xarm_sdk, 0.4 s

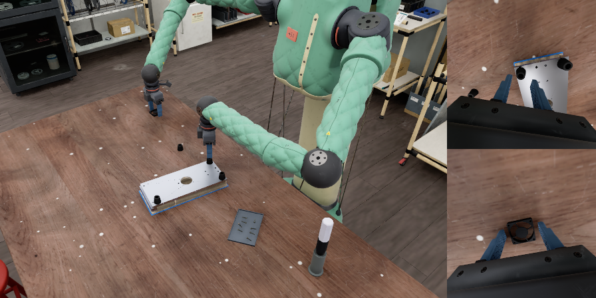R 533 -564 12, -1 0 -100, -5 100 0, 68. L 572 -44 99, 0 0 -100, 57 82 0, 39. Base. Camera 1260 940 1061, -48 -62 -62, -79 61 0
right.set_servo_cartesian([533.2, -563.8, 12.3, 179.8, -0.3, -177.1])
right.set_gripper_position(523)
left.set_servo_cartesian([571.9, -44.4, 98.8, -179.8, 0.1, 145.3])
left.set_gripper_position(301)
base.move(0.0, 0.0, 0.0)

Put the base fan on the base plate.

right.set_servo_cartesian([533.5, -563.6, 12.3, 180.0, 0.1, -177.1])
right.set_gripper_position(484)
left.set_servo_cartesian([571.5, -44.2, 100.4, -179.8, 0.1, 145.4])
